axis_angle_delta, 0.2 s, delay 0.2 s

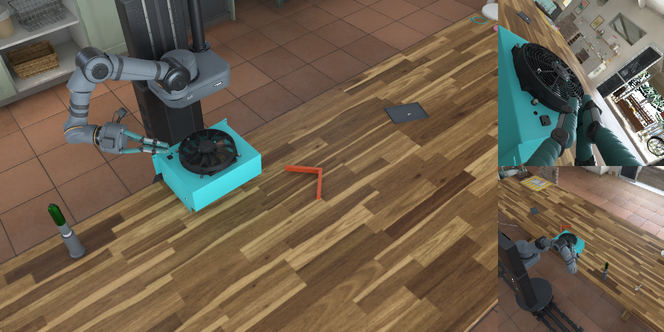R 400 -267 200, 74 66 -11, 8 8 99, 8. Base. Camera 1427 -660 1205, -56 40 -72, 61 79 -4

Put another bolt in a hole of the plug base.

position: -0.3 0.6 -0.9; rotation: -0.36 0.58 0.73 0.1; gripper: 0.6
base: 0.0 0.0 0.0
